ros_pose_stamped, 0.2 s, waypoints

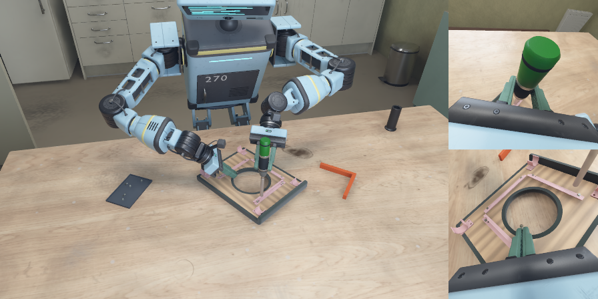R 532 -66 36, 7 72 -69, 100 -9 0, 2. L 671 -1 175, 75 -35 -56, -42 -91 0, 31. Base. Camera 1480 -264 876, -79 14 -60, 18 98 -1
right_pose: {position: {x: 0.5316, y: -0.0659, z: 0.0356}, orientation: {x: -0.679, y: -0.620, z: -0.293, w: 0.264}}
right_gripper: {position: 0.0016}
left_pose: {position: {x: 0.6712, y: -0.0006, z: 0.1751}, orientation: {x: 0.862, y: -0.192, z: 0.458, w: 0.101}}
left_gripper: {position: 0.0309}
base: {forward: 0.0000, left: 0.0000, turn_left: 0.000}

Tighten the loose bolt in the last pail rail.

right_pose: {position: {x: 0.5312, y: -0.0662, z: 0.0319}, orientation: {x: -0.676, y: -0.626, z: -0.290, w: 0.258}}
right_gripper: {position: 0.0000}
left_pose: {position: {x: 0.6787, y: -0.0148, z: 0.1703}, orientation: {x: 0.861, y: -0.194, z: 0.457, w: 0.105}}
left_gripper: {position: 0.0000}
base: {forward: 0.0002, left: 0.0000, turn_left: 0.000}
